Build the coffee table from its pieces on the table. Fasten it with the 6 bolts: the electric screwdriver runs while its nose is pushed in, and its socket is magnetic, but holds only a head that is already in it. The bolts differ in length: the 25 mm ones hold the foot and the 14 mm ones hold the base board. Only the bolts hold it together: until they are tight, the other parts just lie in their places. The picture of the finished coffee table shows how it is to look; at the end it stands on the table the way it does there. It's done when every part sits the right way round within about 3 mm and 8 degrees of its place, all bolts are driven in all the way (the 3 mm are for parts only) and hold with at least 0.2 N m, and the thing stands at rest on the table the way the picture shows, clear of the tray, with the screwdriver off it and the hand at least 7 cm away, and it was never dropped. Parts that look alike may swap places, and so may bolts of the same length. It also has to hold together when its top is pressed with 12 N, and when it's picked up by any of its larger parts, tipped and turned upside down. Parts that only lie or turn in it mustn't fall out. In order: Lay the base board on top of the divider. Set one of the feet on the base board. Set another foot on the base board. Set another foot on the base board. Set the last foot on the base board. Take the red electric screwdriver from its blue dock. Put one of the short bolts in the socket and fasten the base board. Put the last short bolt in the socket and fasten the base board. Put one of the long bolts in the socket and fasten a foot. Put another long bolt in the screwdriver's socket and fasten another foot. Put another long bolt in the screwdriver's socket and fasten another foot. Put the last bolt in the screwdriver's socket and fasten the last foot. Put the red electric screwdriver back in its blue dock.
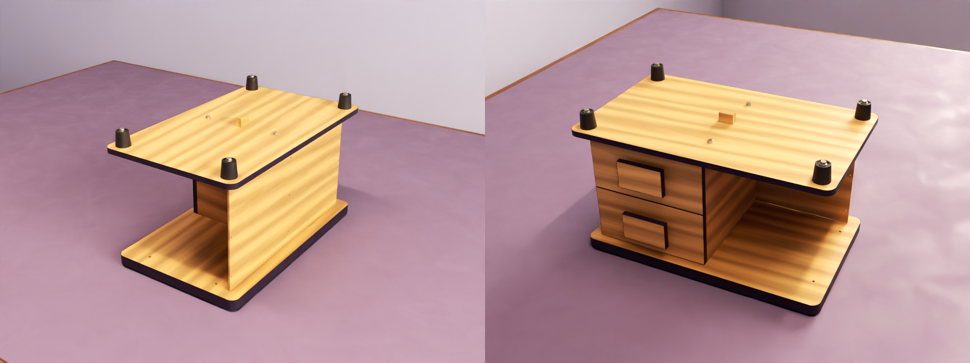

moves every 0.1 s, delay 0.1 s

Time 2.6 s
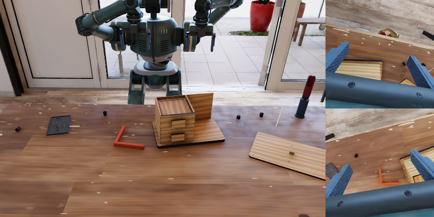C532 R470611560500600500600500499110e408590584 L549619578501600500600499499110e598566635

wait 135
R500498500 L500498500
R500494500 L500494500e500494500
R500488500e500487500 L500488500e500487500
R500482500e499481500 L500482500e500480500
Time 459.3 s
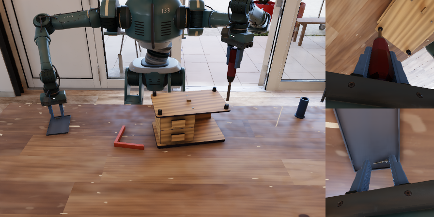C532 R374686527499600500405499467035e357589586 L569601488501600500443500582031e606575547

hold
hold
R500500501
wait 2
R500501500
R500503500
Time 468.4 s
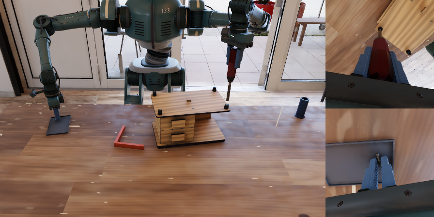C532 R374687525499600500463499593008e357590585 L569601488501600500443500582031e606575547

hold
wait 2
R501502500
R501504500
R501505500
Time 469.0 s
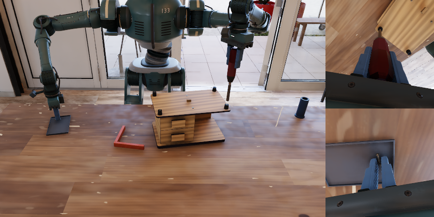C532 R374687525499600500463499593008e357590585 L569601488501600500443500582031e606575547

R501505500
R501505500e500498496
R500500500
hold
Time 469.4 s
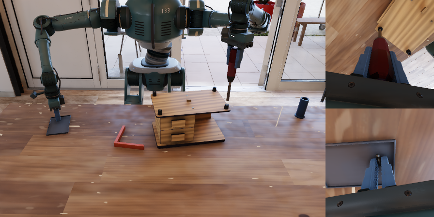C532 R375689525499600500464500593008e357590584 L569601488501600500443500582031e606575547

hold
hold
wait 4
R500500501500500500492
hold
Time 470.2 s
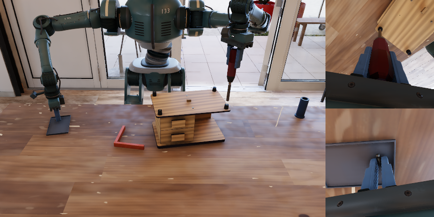C532 R375689525499600500463499593008e357590584 L569601488501600500443500582031e606576547

hold
R500500500
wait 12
R500499500 L500498500
R500496500 L500492500e499493500
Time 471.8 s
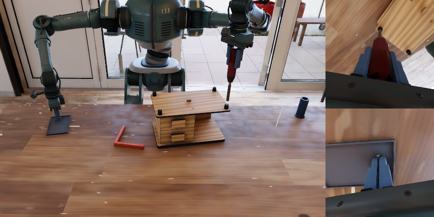C532 R375689525499600500463499593002e357590584 L569601488501600500443500582031e606576547

R500490500 L498485500e498486501
R500479501 L492478504499502501500e499480503
R500470501499499500500 L484476508498504503500e500479505
R506461501499495500500 L473481513496506505500e502480508
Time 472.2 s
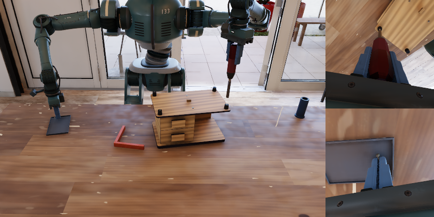C532 R375684526499600500463499593002e357589586 L568596488500600500444500583031e605571547

R513460501500489501500 L465490516496507507500e503485509
R525465500499478502500 L461494518496508508500
R536474499498467504500 L460495519496509509500
R543478498497462504500 L461495518496509509500
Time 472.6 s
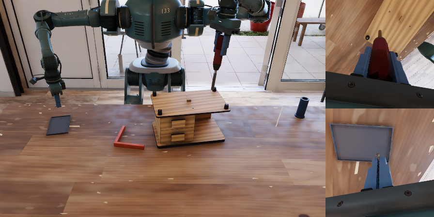C532 R380668526498600498448500585002e356585592 L554591495491599494453501588031e606564550

R545477497496461503500 L462495515497509509500
R544477497496460502500 L461495514497509509500e496498496
R543477496495460502500 L461496515497509508500
R542478495495461501500 L461495515497509508500
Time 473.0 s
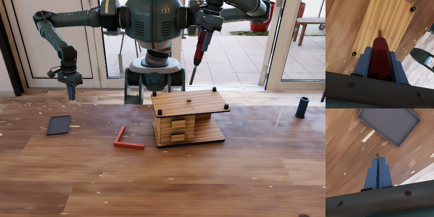C532 R399658525495599491410500543002e356586588 L538589501477597491465500594031e605565549

R541478495495461501500 L461496513498509509500
R541479494495459500500 L462498513498509510500
R541479494495458499500 L464500513498509509500
R540479493494456498500e505495482 L464504511498509509500
